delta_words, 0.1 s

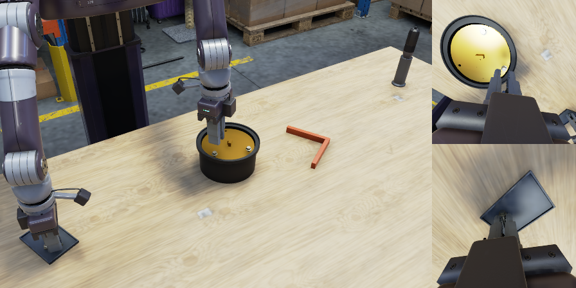R -356 740 589, 0 100 1, -34 -1 94, 9. L 2 621 821, 2 100 1, -42 2 -91, 14. Base. Camera 1517, 0 62 79, 100 0 0

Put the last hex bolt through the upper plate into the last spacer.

R down 1 open 1 B500500500
